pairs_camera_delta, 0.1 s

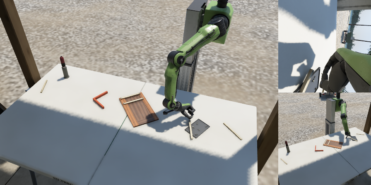R 366 169 1576, 70 72 3, 46 -47 75, 0, tips 18 39 106, 20 51 108, 7 44 68, -10 41 60. Base. Camera 1197, -1 -76 -65

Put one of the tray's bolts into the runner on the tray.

position x=-12 y=+10 z=+4 rotation rx=-3.0 ry=-0.1 rz=+2.5 thumb thumb_x=-1 thumb_y=+1 thumb_z=+0 index index_x=+1 index_y=-2 index_z=-2 middle middle_x=+0 middle_y=+0 middle_z=+0 ring ring_x=+0 ring_y=+0 ring_z=+0 | base forward=+0 left=+0 turn_left=+0.0
